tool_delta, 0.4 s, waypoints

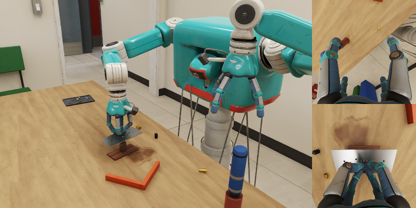R -124 474 884, 2 100 -2, -100 2 3, 7, tips 0 -9 122, 9 0 122, 0 11 123, -11 0 123. L 201 264 648, 0 100 0, -55 0 84, 126, tips 0 73 123, 73 0 123, 0 -73 123, -73 0 123. Base. Camera 1315, 0 38 92, 100 -1 0

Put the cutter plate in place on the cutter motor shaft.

R500501502500500500493t499522484i472501478m496469476r533501473 L500500500 B500500500
